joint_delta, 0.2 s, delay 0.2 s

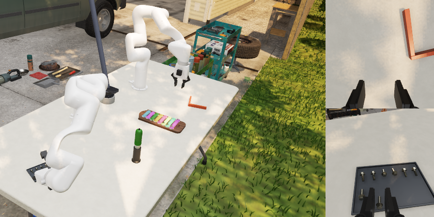R joints -36 63 -31 71 -6 102 143, 223 -769 40, -78 38 -50, 44 90 0, 15. L joints 29 -23 -24 151 -12 50 107, 390 301 150, 0 0 -100, 100 4 0, 45. Camera 1058 -1475 1010, -35 80 -49, 88 46 12

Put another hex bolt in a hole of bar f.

R497510502495503496502500 L500500501500499500501500
